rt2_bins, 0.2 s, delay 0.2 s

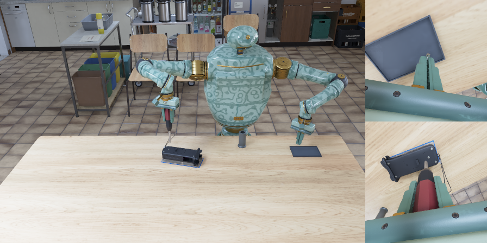R 454 -392 244, -2 1 -100, -38 -92 0, 30. L 392 297 52, 1 -9 -100, -62 -78 7, 2. Base. Camera 1987 -254 1078, -87 -4 -48, -2 100 -4

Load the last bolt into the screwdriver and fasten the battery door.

0 132 163 135 128 128 128 255 141 94 135 93 112 109 255 128 128 128
